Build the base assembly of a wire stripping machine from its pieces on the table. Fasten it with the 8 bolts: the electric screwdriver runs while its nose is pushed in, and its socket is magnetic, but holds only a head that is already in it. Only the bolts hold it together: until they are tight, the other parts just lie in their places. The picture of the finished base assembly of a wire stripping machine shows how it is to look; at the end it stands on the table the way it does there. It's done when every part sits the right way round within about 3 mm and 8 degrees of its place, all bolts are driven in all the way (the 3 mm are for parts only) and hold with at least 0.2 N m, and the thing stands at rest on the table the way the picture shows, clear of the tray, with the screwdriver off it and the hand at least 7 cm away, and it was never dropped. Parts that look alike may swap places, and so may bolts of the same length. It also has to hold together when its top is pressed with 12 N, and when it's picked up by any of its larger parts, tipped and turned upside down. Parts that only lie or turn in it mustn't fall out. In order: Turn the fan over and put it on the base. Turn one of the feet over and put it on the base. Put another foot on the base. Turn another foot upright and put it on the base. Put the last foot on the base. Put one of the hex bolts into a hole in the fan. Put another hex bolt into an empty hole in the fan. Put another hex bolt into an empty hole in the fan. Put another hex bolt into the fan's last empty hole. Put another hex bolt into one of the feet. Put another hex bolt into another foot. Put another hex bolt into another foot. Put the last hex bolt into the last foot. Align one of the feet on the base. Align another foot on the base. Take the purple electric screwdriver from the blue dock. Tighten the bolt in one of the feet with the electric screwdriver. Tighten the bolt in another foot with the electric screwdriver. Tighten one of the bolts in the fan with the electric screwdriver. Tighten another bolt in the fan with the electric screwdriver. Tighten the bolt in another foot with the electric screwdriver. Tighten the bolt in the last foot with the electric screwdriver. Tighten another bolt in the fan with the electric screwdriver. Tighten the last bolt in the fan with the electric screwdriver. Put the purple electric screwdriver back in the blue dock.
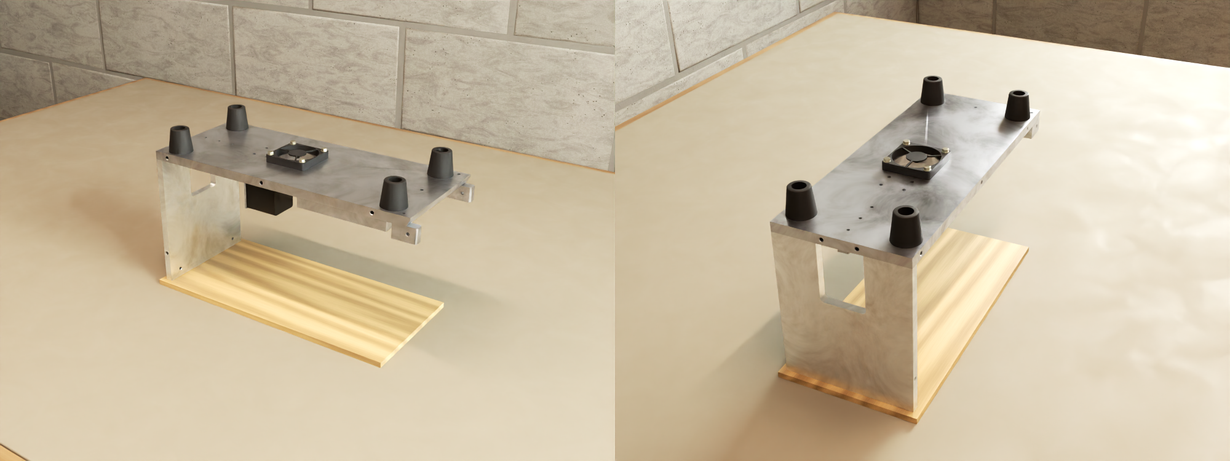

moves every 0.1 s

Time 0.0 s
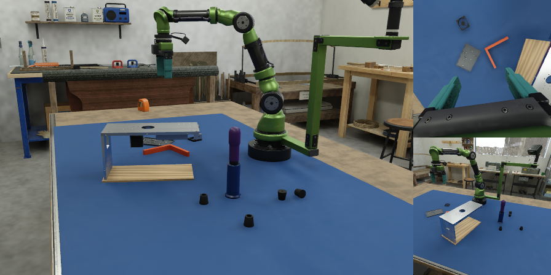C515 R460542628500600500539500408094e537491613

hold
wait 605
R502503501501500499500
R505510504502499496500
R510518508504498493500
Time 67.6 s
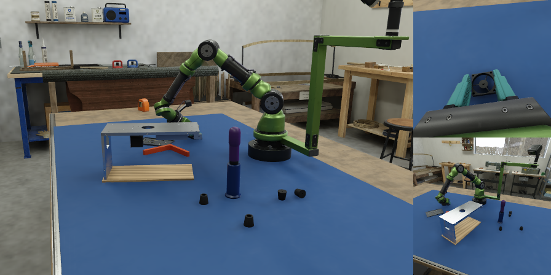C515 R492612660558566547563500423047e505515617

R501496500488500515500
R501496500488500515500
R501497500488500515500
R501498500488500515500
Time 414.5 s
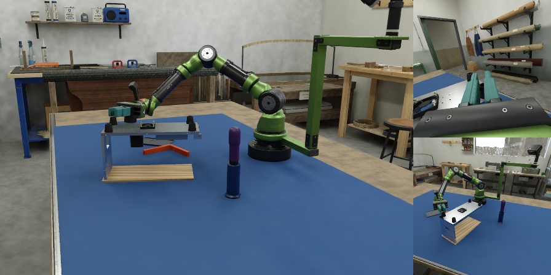C515 R424565562462490408408497539014e504523633

hold
hold
hold
hold
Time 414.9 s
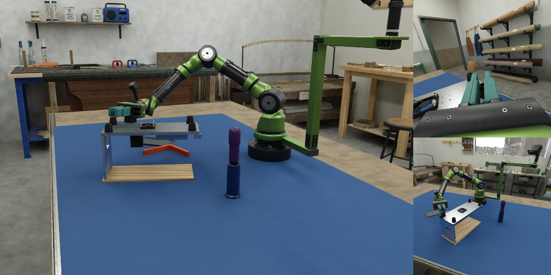C515 R424565562462490408408497539014e504523633

hold
hold
hold
hold
hold
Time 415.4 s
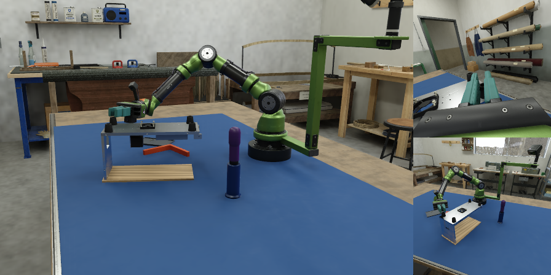C515 R424565562462490408408497539014e504523633

hold
hold
hold
hold
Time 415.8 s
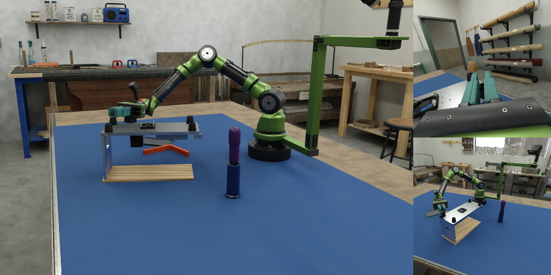C515 R424565562462490408408497539014e504523633

hold
hold
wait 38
R501499502
R501494505501501499500
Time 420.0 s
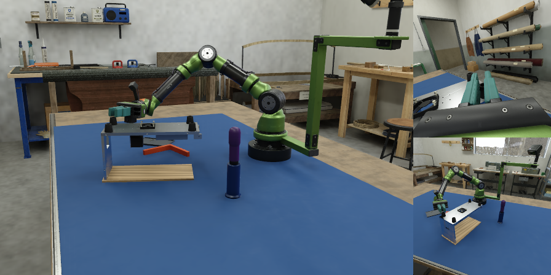C515 R424565562462490408408498539014e504523633

R503492513502503498500
R506497528503507496500
R509506540505510494500e521477504
R510514544506511493500e519477497
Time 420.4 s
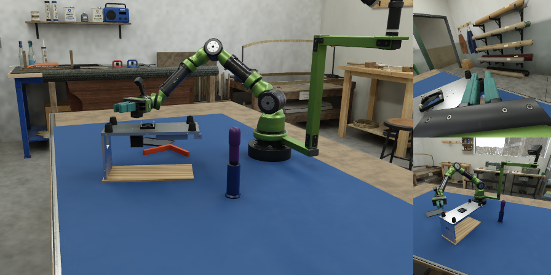C515 R426564571454495411411500546014e511515635

R510519545506512493500e515481494
R510521546507512493500
R509523547507512493500e509490496
R508525548506512493500
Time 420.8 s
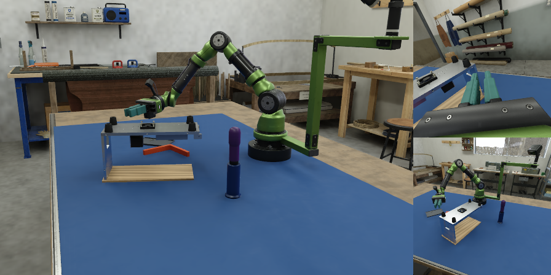C515 R430574595437511423423504563014e517508633

R509526547506512493500e503496498
R510526547507512492500
R511525545507512492500
R510526546506512493500
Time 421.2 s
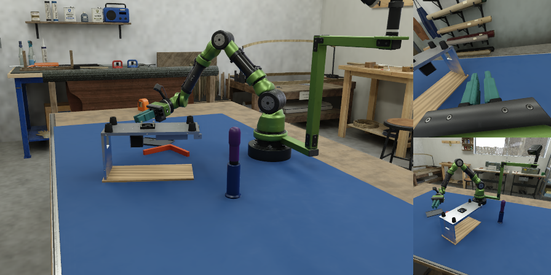C515 R434585615426526438436505577014e519507634

R511527546506512493500e497503500
R511525546507512492500
R511523545507512492500
R512522546506512493500
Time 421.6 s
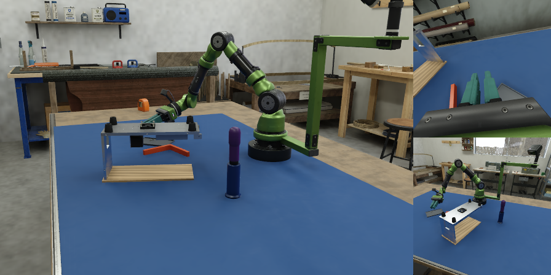C515 R438595634421538453450503586014e518508635

R512522542505510494500
R508522532504508495500
R505522520503505497500
R503518509e490511502
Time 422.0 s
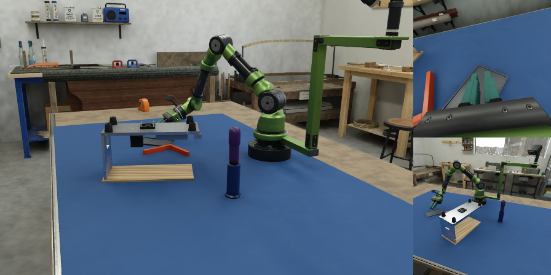C515 R442606650419548467463500593014e516512639

R501512503
R500506500
hold
hold
hold
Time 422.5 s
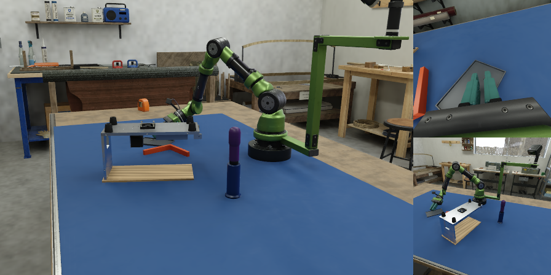C515 R443609651419549468463500593014e514514639

hold
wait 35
R500502500
R500505501500498500500
R500506501500496500500
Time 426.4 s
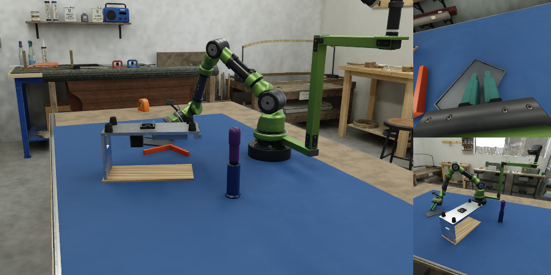C515 R443611652419548466461500592014e514515640

R500506501500496500500e493508500
R500505501500497500500
R500503500500498500500e494505497
R500502500500499500500
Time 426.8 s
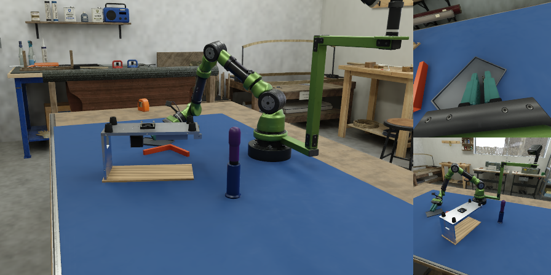C515 R443612652421548463457500590014e511518640

hold
hold
R500499500500500500492
hold
R500500500
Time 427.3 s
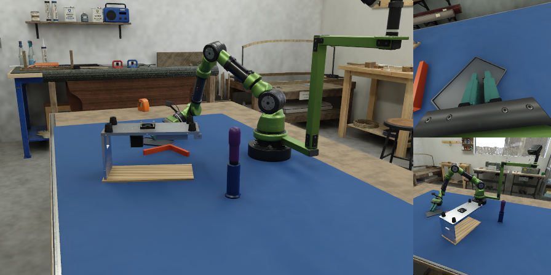C515 R443612652421548463457500590014e511518639

hold
hold
R500498500
R499494500
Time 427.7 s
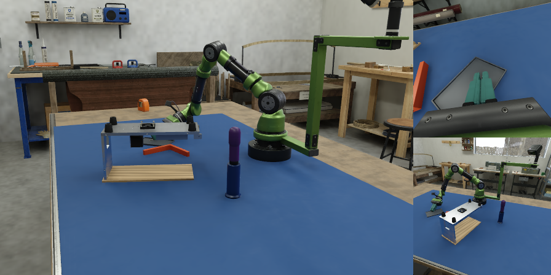C515 R443612652421548463457500590005e511518639

R499489500
R500488500
R499492500
hold
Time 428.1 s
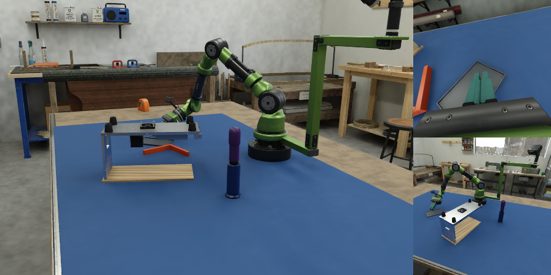C515 R442608652421549463457500590005e512515638

hold
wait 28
R500499498501499500500
R499497493503497500500
R498493486506494500500
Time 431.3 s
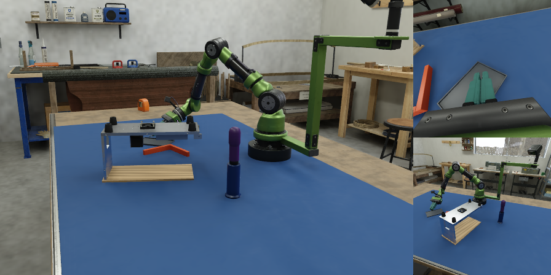C515 R442607650422549462455498589005e513514637

R497489478509491500500
R497487473511488500500
R498486471512487500500
R498484471512487500500
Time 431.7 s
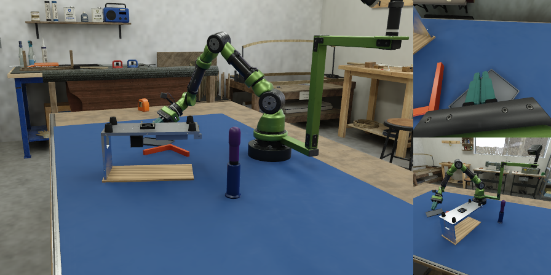C515 R441602639428555458441484579005e515508629

R497483471513487500500
R497483471513487500500
R497483471512487500500
R497483471512487499500
